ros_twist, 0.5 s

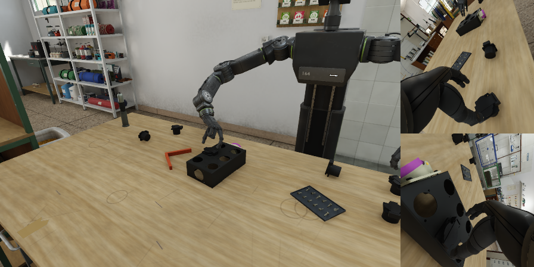R 593 -306 114, 49 -1 -87, 12 99 6, 71, tips 13 -2 105, 20 81 105, 5 81 105, -9 34 55, -18 34 49. L 393 349 112, 0 0 -100, -63 78 0, 64, tips 13 -1 104, 20 -78 105, 5 -77 105, -8 -33 55, -18 -32 50. Base. Camera 1340 190 577, -73 -54 -42, -58 82 -5

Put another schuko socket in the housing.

right_twist: {linear: {x: 0.000, y: 0.000, z: 0.000}, angular: {x: 0.00, y: 0.00, z: 0.00}}
right_gripper: {position: 0.071}
right_thumb: {thumb_x: 0.000, thumb_y: 0.000, thumb_z: 0.000}
right_index: {index_x: 0.000, index_y: 0.000, index_z: 0.000}
right_middle: {middle_x: 0.000, middle_y: 0.000, middle_z: 0.000}
right_ring: {ring_x: 0.000, ring_y: 0.000, ring_z: 0.000}
right_little: {little_x: 0.000, little_y: 0.000, little_z: 0.000}
left_twist: {linear: {x: 0.002, y: 0.004, z: -0.048}, angular: {x: 0.00, y: 0.02, z: -0.03}}
left_gripper: {position: 0.064}
left_thumb: {thumb_x: 0.000, thumb_y: 0.000, thumb_z: 0.000}
left_index: {index_x: 0.000, index_y: 0.000, index_z: 0.000}
left_middle: {middle_x: 0.000, middle_y: 0.000, middle_z: 0.000}
left_ring: {ring_x: 0.000, ring_y: 0.000, ring_z: 0.000}
left_little: {little_x: 0.000, little_y: 0.000, little_z: 0.000}
cmd_vel: {linear: {x: 0.000, y: 0.000}, angular: {z: 0.000}}
